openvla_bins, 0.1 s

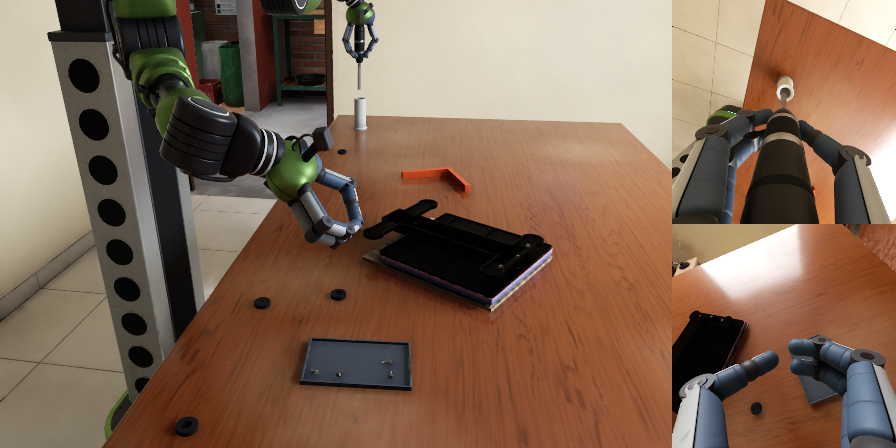R 29 7 738, 74 66 12, -35 54 -77, 10, tips 0 -14 130, 12 13 131, -12 13 131. L 76 -543 1778, 1 92 40, 100 -4 6, 19, tips 0 19 145, 12 -20 146, -12 -15 145. Base. Camera 511, -2 -91 -42

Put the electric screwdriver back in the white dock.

128 128 128 128 128 128 19 128 128 128 128 128 128 128 128 128 129 130 129 128 128 128 9 128 128 128 128 128 128 128 128 128 128 128 128
